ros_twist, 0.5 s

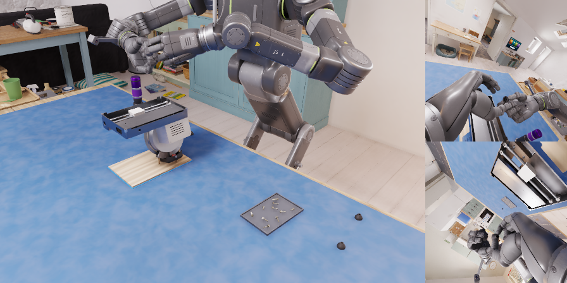R 505 34 372, 6 91 42, 8 41 -91, 5, tips 18 33 106, 18 62 107, 6 45 64, -10 42 57, -22 41 52. L 507 76 390, -6 -91 -41, -99 9 -5, 36, tips 15 -21 124, 23 -72 125, 7 -72 125, -10 -40 66, -22 -39 59. Base. Camera 1058 834 621, -62 -62 -49, -71 70 0

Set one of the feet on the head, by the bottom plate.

right_twist: {linear: {x: 0.000, y: -0.001, z: 0.000}, angular: {x: 0.00, y: 0.00, z: 0.00}}
right_gripper: {position: 0.000}
right_thumb: {thumb_x: 0.000, thumb_y: 0.000, thumb_z: 0.000}
right_index: {index_x: 0.000, index_y: 0.000, index_z: 0.000}
right_middle: {middle_x: 0.000, middle_y: 0.000, middle_z: 0.000}
right_ring: {ring_x: 0.000, ring_y: 0.000, ring_z: 0.000}
right_little: {little_x: 0.000, little_y: 0.000, little_z: 0.000}
left_twist: {linear: {x: -0.002, y: -0.031, z: -0.016}, angular: {x: 0.00, y: 0.00, z: 0.00}}
left_gripper: {position: 0.036}
left_thumb: {thumb_x: 0.000, thumb_y: 0.000, thumb_z: 0.000}
left_index: {index_x: 0.000, index_y: 0.000, index_z: 0.000}
left_middle: {middle_x: 0.000, middle_y: 0.000, middle_z: 0.000}
left_ring: {ring_x: 0.000, ring_y: 0.000, ring_z: 0.000}
left_little: {little_x: 0.000, little_y: 0.000, little_z: 0.000}
cmd_vel: {linear: {x: 0.000, y: 0.000}, angular: {z: 0.000}}
